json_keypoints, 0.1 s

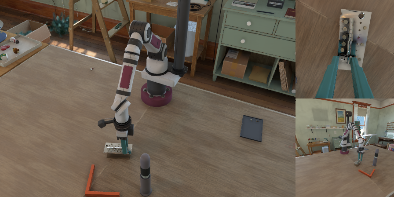R 420 54 824, 1 0 -100, -92 -38 -1, 23. Camera 989 457 1718, -66 -34 -67, -45 89 -1
{"arm": {"points": [419.7, 53.9, 943.6, 440.3, 62.8, 823.8, 400.6, 46.2, 823.4]}}

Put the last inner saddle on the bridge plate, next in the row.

{"arm": {"points": [419.7, 53.5, 939.6, 436.8, 60.9, 819.8, 404.4, 47.4, 819.5]}}
